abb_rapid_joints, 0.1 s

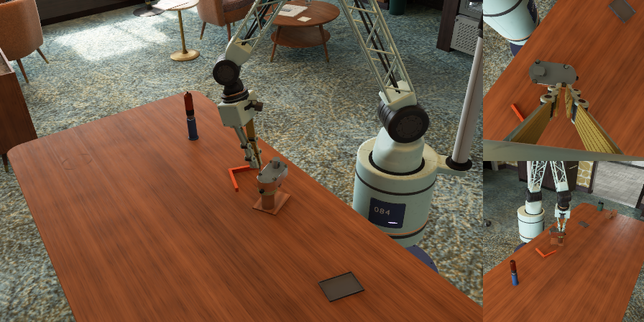R joints 63 21 123 10 48 -153, 302 -444 192, 2 24 -97, 99 -13 -1, 10. Torso joints 21. Base. Camera 1588 110 1161, -74 -35 -57, -39 92 -6
MoveAbsJ [63.3,21.4,123.2,10.0,47.8,-153.4], vmax, fine, tool0;
g_MoveTo 10.3;
Set_torso [21.1];
Set_base [0.0,0.0,0.0];

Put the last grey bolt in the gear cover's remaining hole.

MoveAbsJ [63.3,21.7,123.5,10.1,47.1,-153.4], vmax, fine, tool0;
g_MoveTo 0.5;
Set_base [0.1,0.1,0.0];
